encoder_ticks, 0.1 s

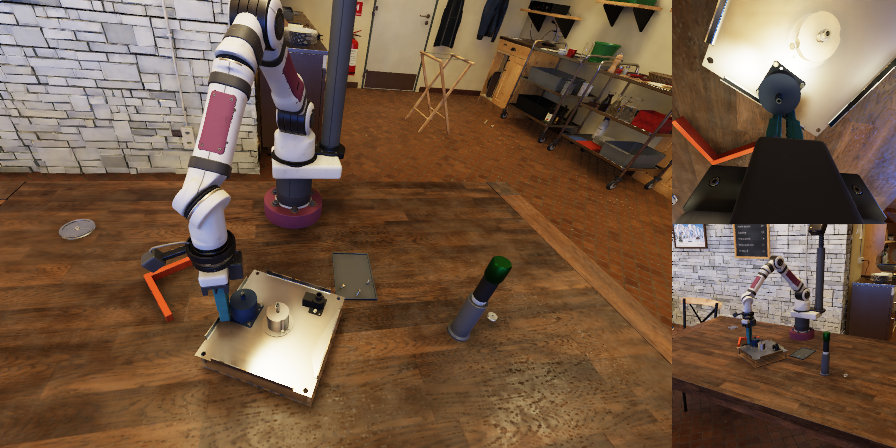R joints 21 39 99 -13 49 -128, 394 -153 832, 0 1 -100, 100 6 0, 6. Camera 755 -66 1329, -75 20 -62, 17 98 11
2291,2497,3169,1904,2610,590,6

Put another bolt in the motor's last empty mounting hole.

2291,2496,3169,1904,2610,590,0
